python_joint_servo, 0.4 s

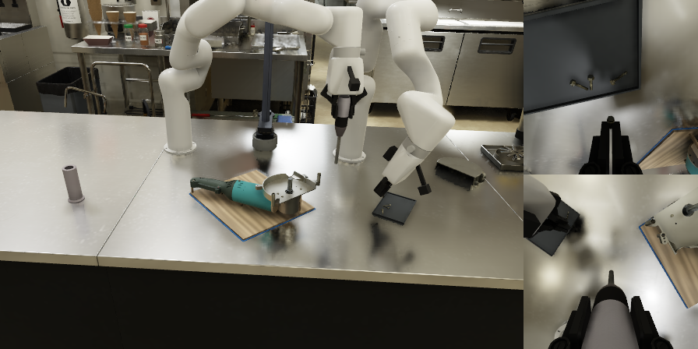R joints 53 28 20 75 -20 74 68, 331 239 280, 19 3 -98, 13 -99 -1, 38. L joints -11 6 -6 138 25 54 14, 420 372 73, -13 -39 -91, 77 -62 15, 2. Camera 1468 48 674, -88 -3 -48, -5 100 3
right.servo_j([0.932, 0.482, 0.352, 1.306, -0.343, 1.298, 1.189])
right.gripper.move(0.038)
left.servo_j([-0.185, 0.105, -0.110, 2.407, 0.444, 0.940, 0.252])
left.gripper.move(0.002)

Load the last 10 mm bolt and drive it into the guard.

right.servo_j([0.933, 0.482, 0.353, 1.303, -0.343, 1.301, 1.188])
right.gripper.move(0.000)
left.servo_j([-0.228, 0.134, -0.106, 2.377, 0.504, 1.045, -0.089])
left.gripper.move(0.000)
